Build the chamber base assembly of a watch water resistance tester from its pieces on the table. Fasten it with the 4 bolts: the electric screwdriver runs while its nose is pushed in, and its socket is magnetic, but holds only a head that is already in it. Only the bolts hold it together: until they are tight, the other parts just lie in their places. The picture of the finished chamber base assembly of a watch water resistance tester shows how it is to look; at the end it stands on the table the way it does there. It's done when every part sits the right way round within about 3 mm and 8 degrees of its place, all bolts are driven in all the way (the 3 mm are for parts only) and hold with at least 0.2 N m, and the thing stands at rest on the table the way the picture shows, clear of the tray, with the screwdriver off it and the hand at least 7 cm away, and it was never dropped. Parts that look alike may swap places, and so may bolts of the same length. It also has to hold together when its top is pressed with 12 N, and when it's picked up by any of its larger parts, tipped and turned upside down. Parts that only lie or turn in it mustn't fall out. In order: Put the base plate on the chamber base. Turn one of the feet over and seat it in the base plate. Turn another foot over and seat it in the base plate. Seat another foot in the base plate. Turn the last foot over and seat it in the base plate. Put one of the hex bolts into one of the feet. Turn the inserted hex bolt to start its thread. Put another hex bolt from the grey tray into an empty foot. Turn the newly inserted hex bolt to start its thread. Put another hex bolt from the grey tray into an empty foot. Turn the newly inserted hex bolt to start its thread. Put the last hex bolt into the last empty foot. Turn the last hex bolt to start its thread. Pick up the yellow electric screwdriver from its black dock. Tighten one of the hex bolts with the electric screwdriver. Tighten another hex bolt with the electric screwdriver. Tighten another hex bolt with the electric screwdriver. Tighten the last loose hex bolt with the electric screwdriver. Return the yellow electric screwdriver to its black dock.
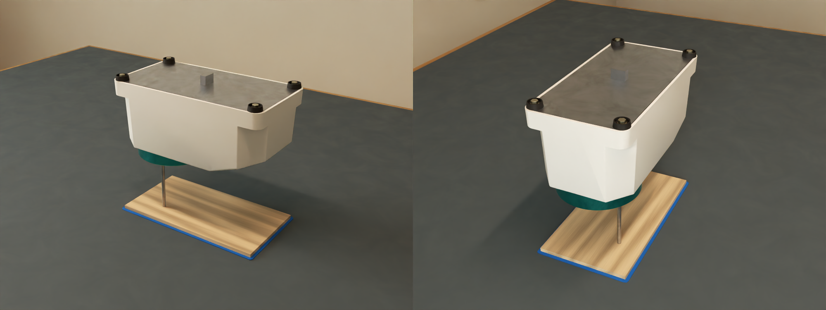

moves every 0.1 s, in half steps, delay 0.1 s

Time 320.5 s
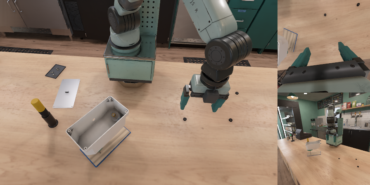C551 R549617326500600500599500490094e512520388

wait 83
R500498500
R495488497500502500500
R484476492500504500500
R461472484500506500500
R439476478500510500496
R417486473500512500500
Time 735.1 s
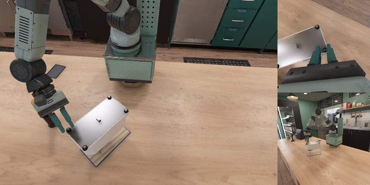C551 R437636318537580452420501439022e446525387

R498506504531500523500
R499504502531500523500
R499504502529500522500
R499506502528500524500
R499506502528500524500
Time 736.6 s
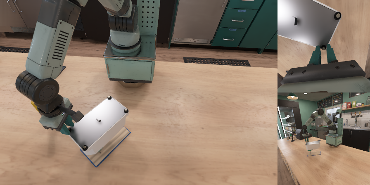C551 R436638319500600500489500401022e470528372

R500500500500396500500
R500500500500396500500
R500500500502396501500
R500500500502398501500
R502500501500398500500
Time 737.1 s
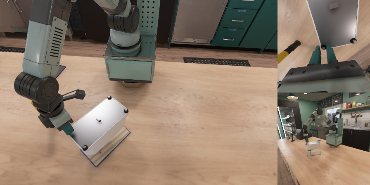C551 R436638319500600500576500435022e461527376

R502498501500398500500
R500498500500398500500
R500500500500398500500
R500502500500400500500
R500500500500414500500
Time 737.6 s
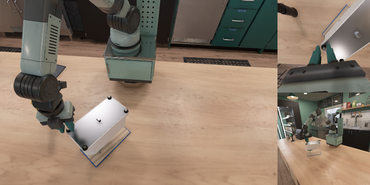C551 R436638319500600500597500524022e453527379

R500500500500436500500
R500500500500464500500
R500500500500486500500
R500500500
hold
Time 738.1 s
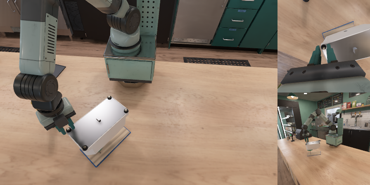C551 R436638319500600500579500561022e449528381

hold
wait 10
R500500500500500500495
hold
R500500500500500500495
R500500500500500500495
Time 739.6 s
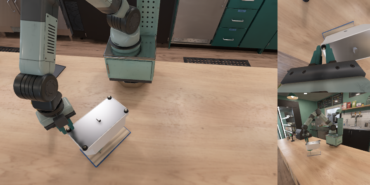C551 R436638319500600500580500561017e449528381

hold
hold
R500500500500500500504
R500500500500500500504
R500500500500500500504
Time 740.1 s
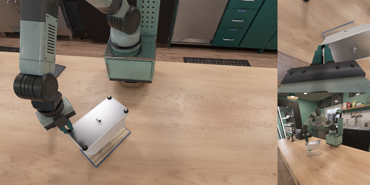C551 R436638319500600500580500561011e449528381

R500500500500500500504
R500502500
hold
R500504500
hold
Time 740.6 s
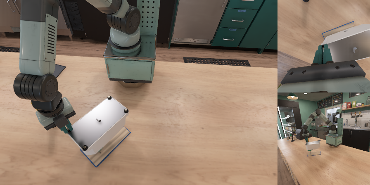C551 R436638319500600500580500561007e449528381

hold
hold
hold
R502502501502482501500
R502502501502456501500
R500504500500432500500
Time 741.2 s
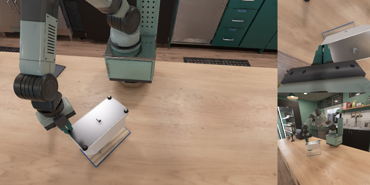C551 R436638319500600500576500564007e449528381

R500504500501416498500
R502504501500408500500
R502502501500406500500
R502502501500404500500
R500504500501408498500
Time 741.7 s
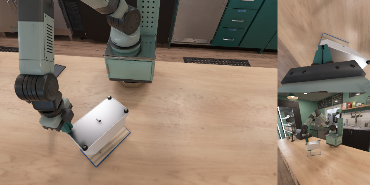C551 R436638319499600500511500599007e443530383

R500504500501408498500
R502504501501406498500
R501504503500408500500
R501502503500406500500
R499504502501406498500
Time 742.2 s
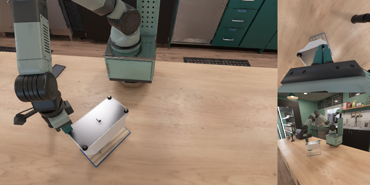C551 R436638319499600500432499573007e435533386

R499504502501410498500
R499504502500420500500
R499502502502446501500
R499504502502498501500
R499504502500546500500
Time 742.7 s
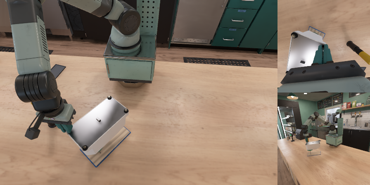C551 R436638319500600500401500512007e428538388

R499504502500578500500
R499502502501592498500
R499502502501598498500
R499504502500598500500
R502504501502596501500
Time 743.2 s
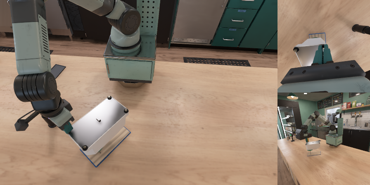C551 R436638319500600500427500568007e434534387

R502502501502596501500
R500502500500596500500
R500504500500594500500
R500504500500594500500
R502502501500596500500
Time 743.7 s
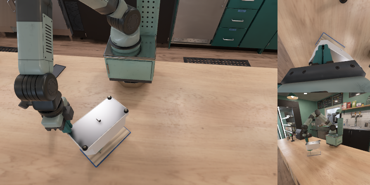C551 R436638319500600500506500600007e443530383

R502502501500594500500
R500502500501594498500
R500504500501596498500
R500504500500596500500
R502504501500594500500
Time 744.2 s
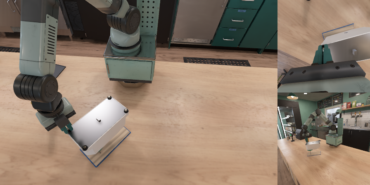C551 R436638319500600500581500559007e450528380

R502502501500594500500
R500502500500594500500
R500502500500594500500
R500504500500596500500
R500504500500594500500
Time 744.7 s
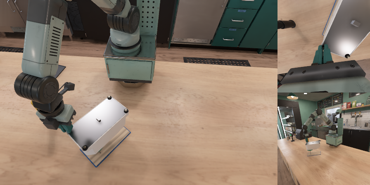C551 R436638319500600500597500474007e458527377

R502502501500596500500
R502502501500594500500
R502502501500592500500
R502502501499596497500
R502504501499596497500
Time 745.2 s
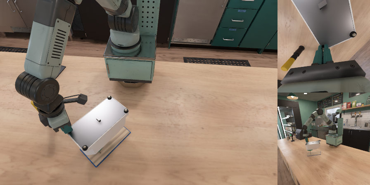C551 R436638319499600500551500414007e466527374

R502504501501596498500
R502504501502596501500
R502502501500592500500
R502502501500594500500
R502504501501596498500
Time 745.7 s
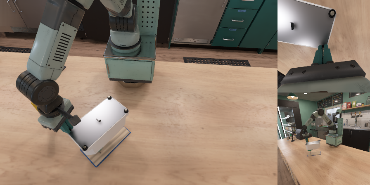C551 R436638319499600500458500409007e474529370

R502504501501594498500
R502504501500596500500
R502502501500594500500
R502502501501594498500
R502504501501594498500
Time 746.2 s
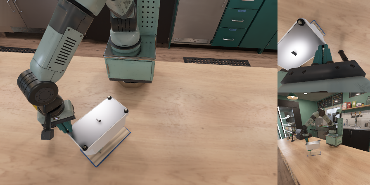C551 R436639319500600500403499475007e481532367

R502504501500594500500
R502504501500590500500
R502502501501578498500
R502502501501556498500
R503502499502528501500
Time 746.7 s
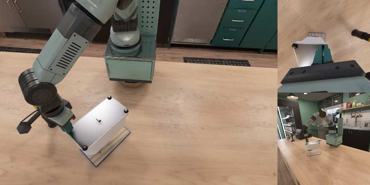C551 R436639319500600499413500549007e488536363

hold
R503502499501500498500
hold
hold
Re512508495
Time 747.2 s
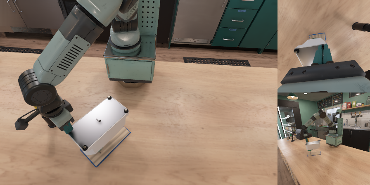C551 R436639319500600500424500565007e490537362

hold
R502500501
R502498501
R502496501
hold
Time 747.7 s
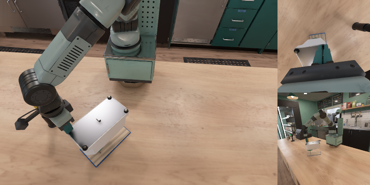C551 R436639319500600500424500565007e491538362

hold
hold
hold
hold
hold
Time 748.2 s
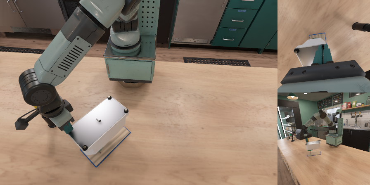C551 R436639319500600500424500565007e491538362

hold
hold
R503496499500498500515
R503496499500498500511
hold
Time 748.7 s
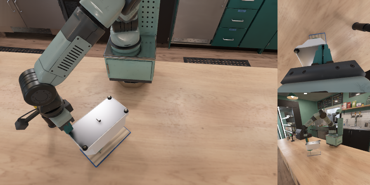C551 R436638319500600500424500565012e491538362

hold
hold
hold
R499500502500490500504
R500500500500468500500
